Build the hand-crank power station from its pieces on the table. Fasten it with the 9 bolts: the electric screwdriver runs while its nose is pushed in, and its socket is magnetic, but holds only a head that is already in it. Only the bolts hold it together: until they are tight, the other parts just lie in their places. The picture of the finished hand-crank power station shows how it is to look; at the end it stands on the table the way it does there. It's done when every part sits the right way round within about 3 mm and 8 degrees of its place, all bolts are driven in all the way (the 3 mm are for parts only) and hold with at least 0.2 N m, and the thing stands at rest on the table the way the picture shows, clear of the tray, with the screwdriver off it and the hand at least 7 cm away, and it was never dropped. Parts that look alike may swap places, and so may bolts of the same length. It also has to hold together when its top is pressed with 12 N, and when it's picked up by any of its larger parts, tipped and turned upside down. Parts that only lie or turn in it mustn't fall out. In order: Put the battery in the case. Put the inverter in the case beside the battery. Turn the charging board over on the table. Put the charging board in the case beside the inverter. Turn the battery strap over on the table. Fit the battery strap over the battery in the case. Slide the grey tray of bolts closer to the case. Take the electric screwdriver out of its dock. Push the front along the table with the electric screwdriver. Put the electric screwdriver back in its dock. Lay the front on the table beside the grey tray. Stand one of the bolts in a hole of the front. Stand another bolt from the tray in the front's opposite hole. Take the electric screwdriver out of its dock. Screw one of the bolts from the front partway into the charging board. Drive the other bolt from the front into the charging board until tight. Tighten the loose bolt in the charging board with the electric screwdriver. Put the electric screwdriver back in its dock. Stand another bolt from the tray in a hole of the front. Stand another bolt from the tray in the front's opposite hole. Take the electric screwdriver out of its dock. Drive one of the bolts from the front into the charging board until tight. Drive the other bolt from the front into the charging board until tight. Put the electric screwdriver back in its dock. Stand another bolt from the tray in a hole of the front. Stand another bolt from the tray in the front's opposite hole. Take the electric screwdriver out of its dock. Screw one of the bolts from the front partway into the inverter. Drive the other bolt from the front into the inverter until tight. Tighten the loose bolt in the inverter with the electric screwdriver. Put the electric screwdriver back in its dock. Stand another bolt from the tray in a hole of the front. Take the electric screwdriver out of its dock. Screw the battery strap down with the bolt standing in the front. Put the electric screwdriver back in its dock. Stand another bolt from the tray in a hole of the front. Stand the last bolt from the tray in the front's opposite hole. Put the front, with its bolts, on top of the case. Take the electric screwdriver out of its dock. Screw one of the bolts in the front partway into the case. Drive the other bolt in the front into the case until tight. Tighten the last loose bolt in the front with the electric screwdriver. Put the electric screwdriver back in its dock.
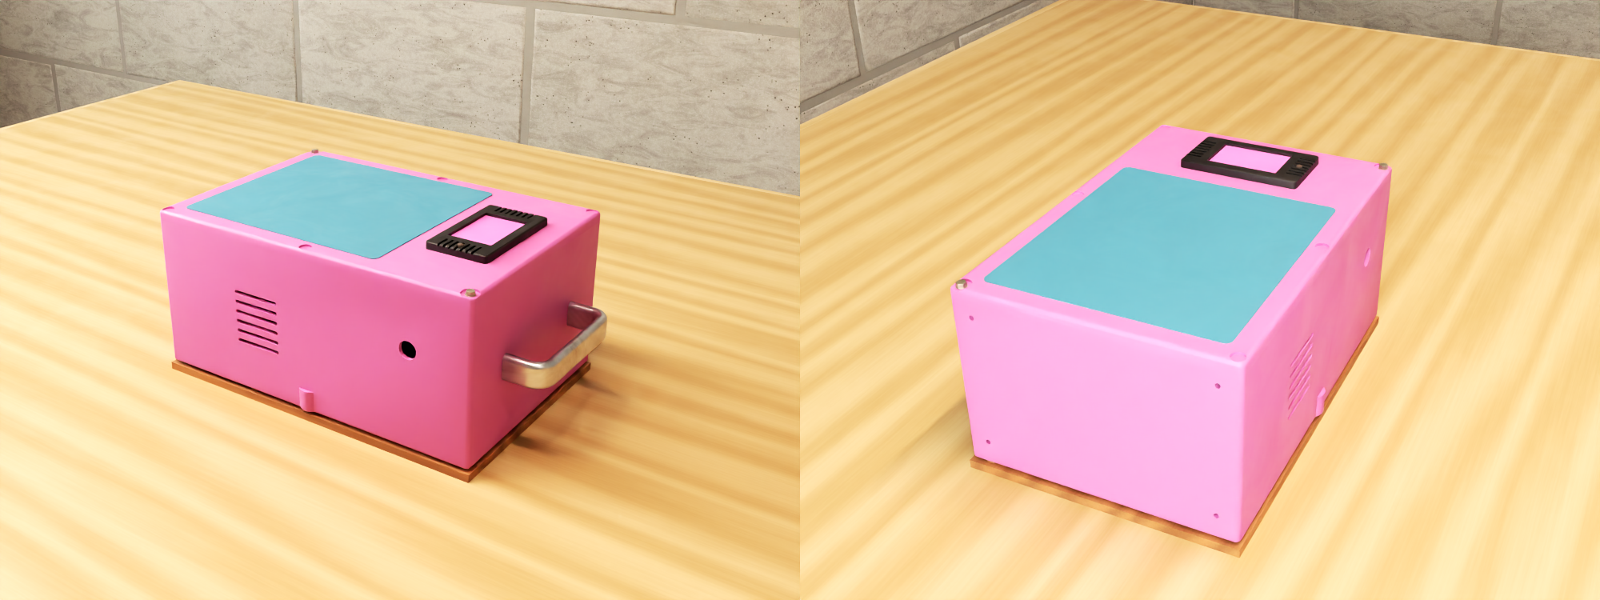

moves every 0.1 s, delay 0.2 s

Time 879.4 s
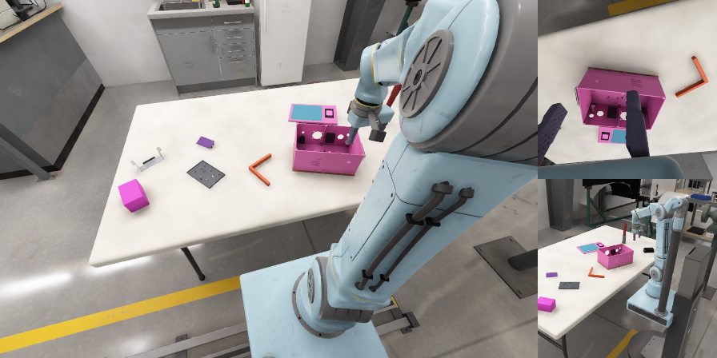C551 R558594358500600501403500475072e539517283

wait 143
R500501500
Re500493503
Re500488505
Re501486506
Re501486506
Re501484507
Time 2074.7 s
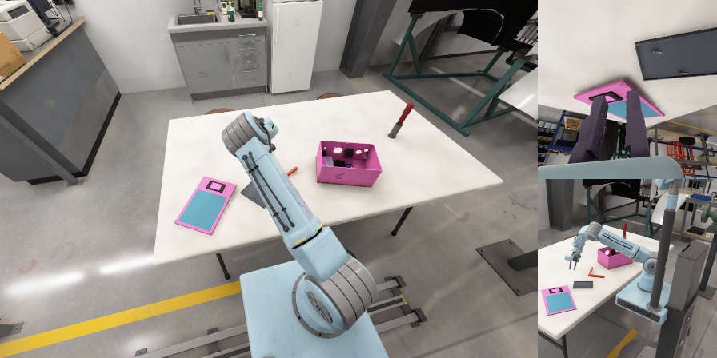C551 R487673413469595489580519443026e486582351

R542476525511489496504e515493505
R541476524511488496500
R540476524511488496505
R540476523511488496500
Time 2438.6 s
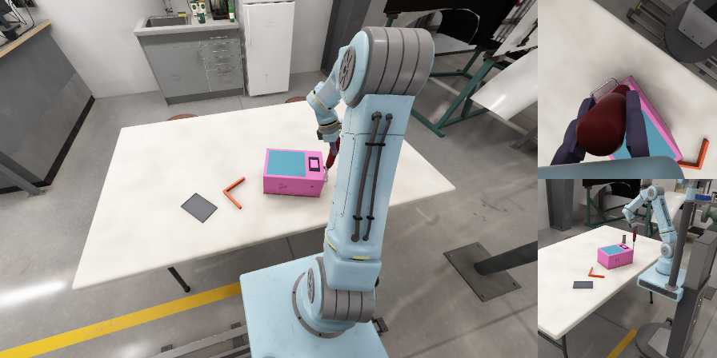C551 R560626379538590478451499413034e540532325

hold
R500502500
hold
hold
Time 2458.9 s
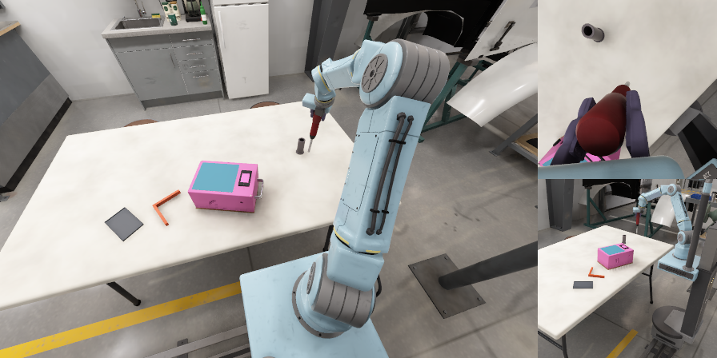C551 R553619422517594530587500450034e554539332

hold
hold
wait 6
R499501505
R499504516501500500500
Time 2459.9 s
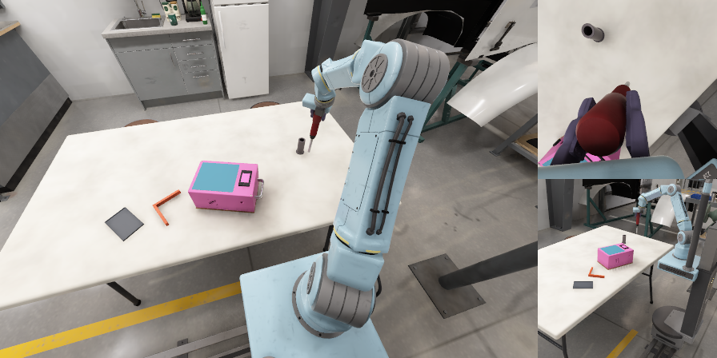C551 R553619422517594530587500450034e554539332

R498508529502500499500
R496512541503500498500
R495513548504500498500
R496514551504500499500
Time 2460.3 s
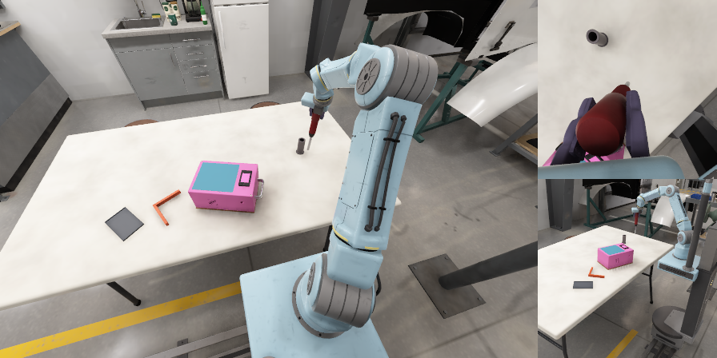C551 R553622430518593531587500450034e552547341

R498513550504500499500
R498512546503500499500
R497511540503500498500
R498511528
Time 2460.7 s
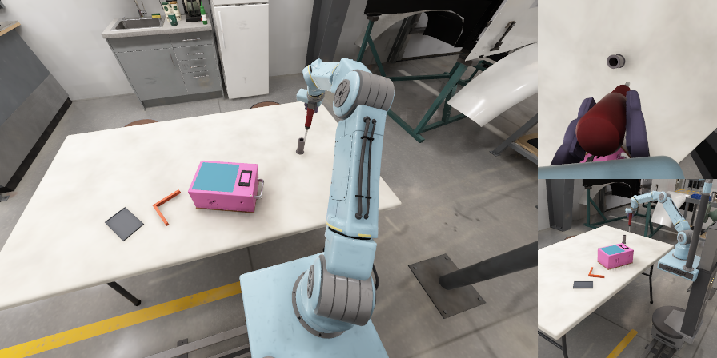C551 R552628452520591536586501449034e548565356

R498511517
R499505507
R499500502501500500500
hold
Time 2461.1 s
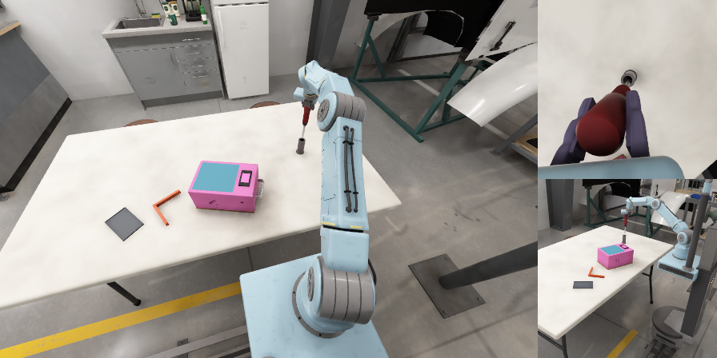C551 R551633462522590538586500449034e545577363

hold
hold
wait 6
R500502499
R501507499
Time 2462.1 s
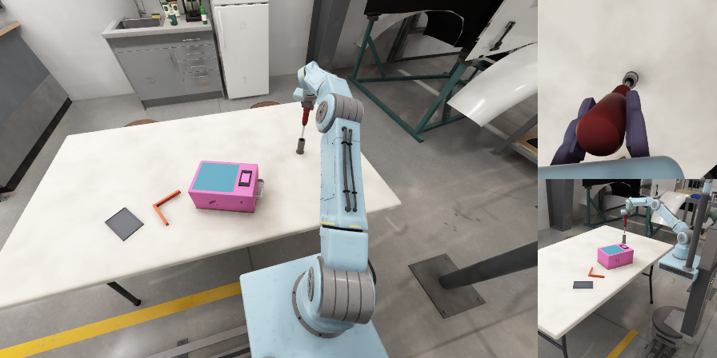C551 R551633463522590538586501449034e545576363

R501513499
R500518499
R499521500
R500522500
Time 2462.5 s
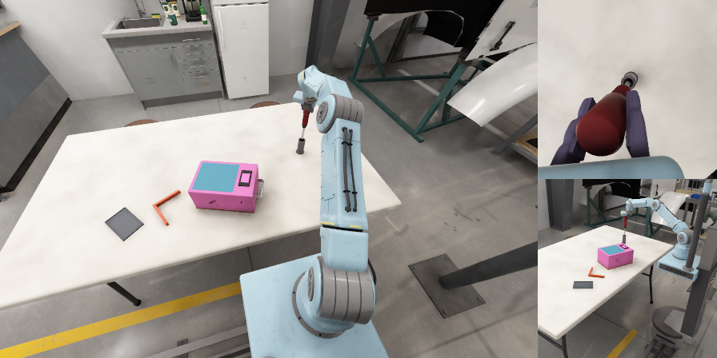C551 R551638462522590538586501449034e546577363

R500523500
R500523500
R500521500
R500519500
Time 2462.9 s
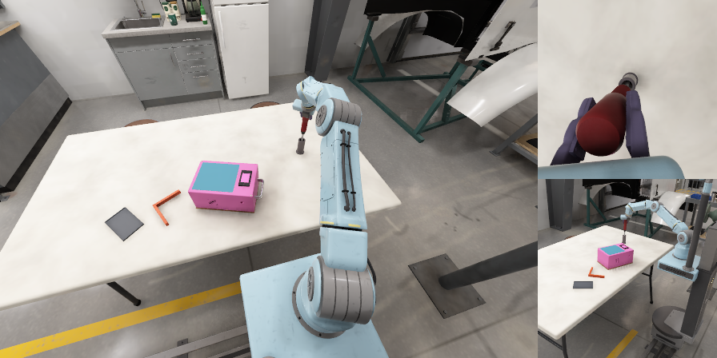C551 R551649463522590538586501449034e546582365

R500515500
hold
hold
hold
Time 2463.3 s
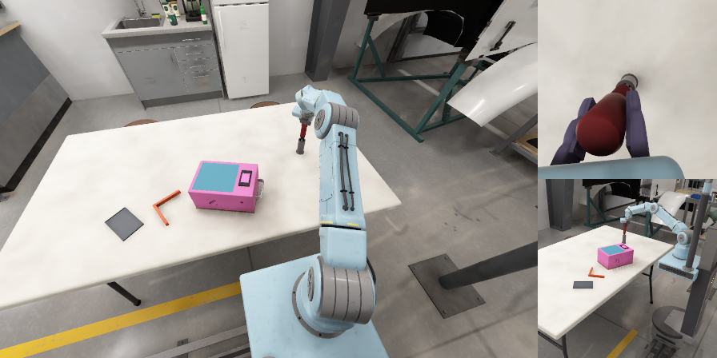C551 R551655463522590538586501449034e546585366

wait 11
R500500499
hold
R501502499
R501504499
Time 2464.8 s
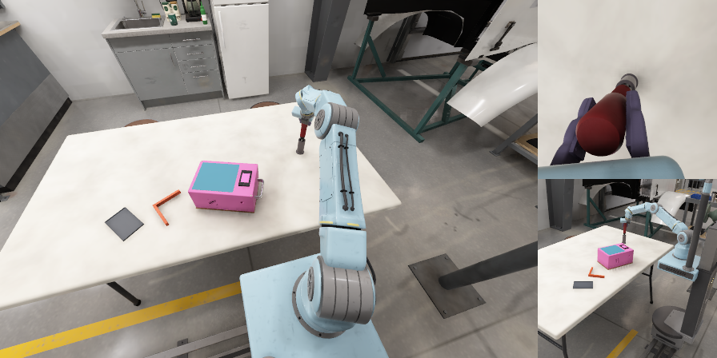C551 R551655463522590538586501449034e546584366

R500505499
R499503500
R499503500
R500503500
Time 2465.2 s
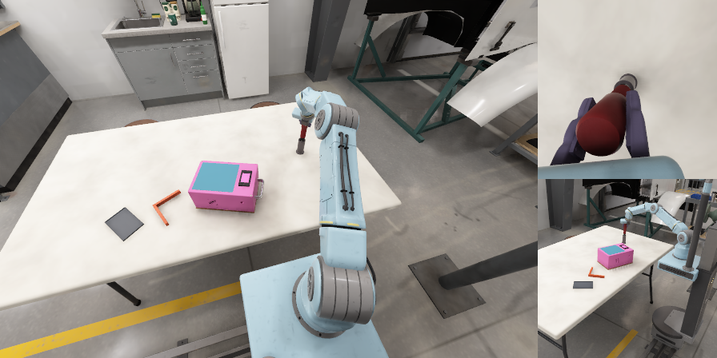C551 R551657462522590538586501449034e546585366

R500503499
R499503499
R499503500
R500503500
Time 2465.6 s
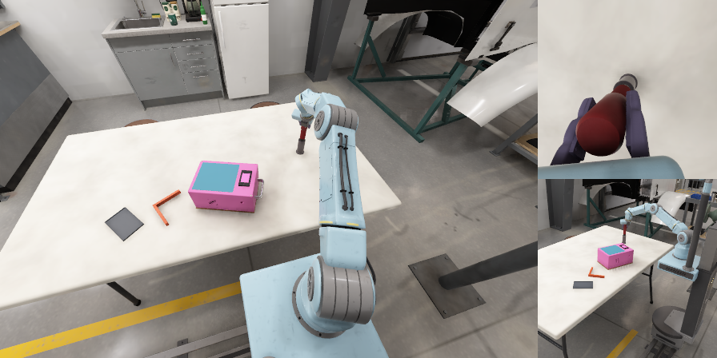C551 R551659462522590538586501449034e546586366

hold
R500499500
hold
hold
hold
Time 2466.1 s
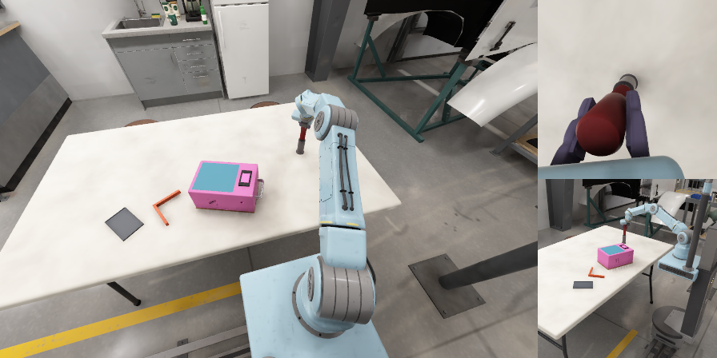C551 R551659462522590538586501449034e546586366

hold
hold
hold
hold
R500500499500500500514
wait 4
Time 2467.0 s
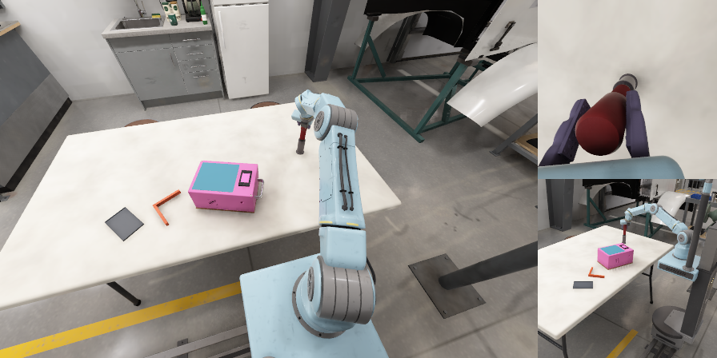C551 R551659462522590538586501449048e546586366

R501500499
R502500499
R502496498
R500491496
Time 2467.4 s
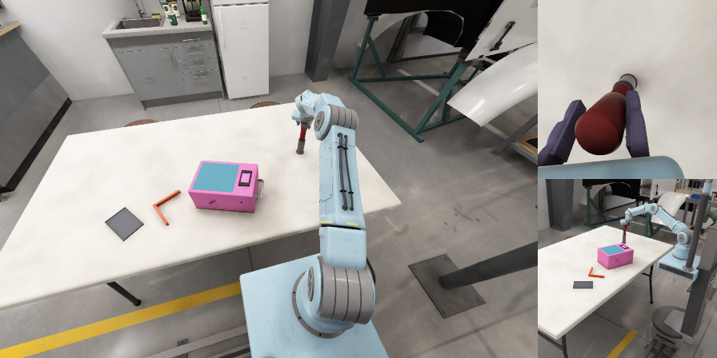C551 R551659462522590538586501449048e547586366

R499487495
R498486496
R497483495
R496479494
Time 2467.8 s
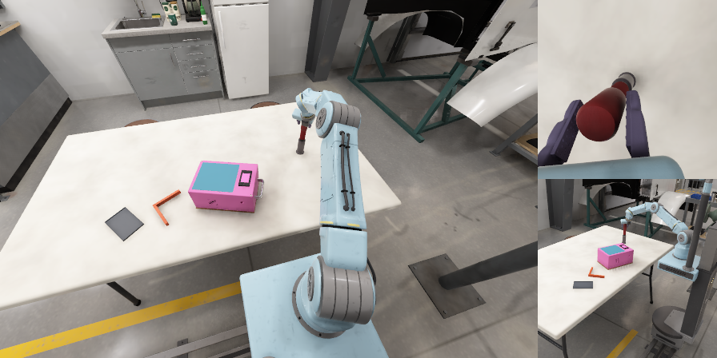C551 R551655461522590538586501449048e547581364

R496475494
R496477494
R498485496
hold
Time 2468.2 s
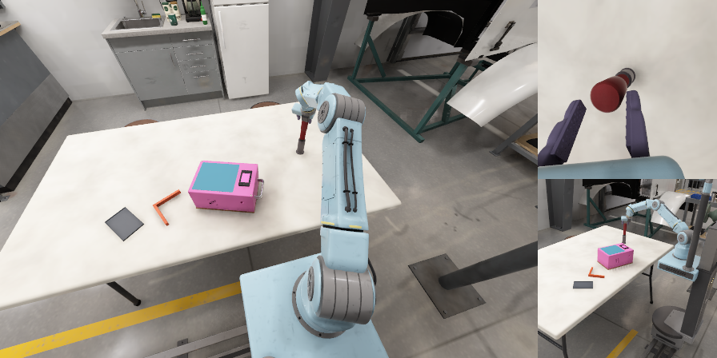C551 R550646458522590538586501449048e546573361

R500500500
hold
hold
hold
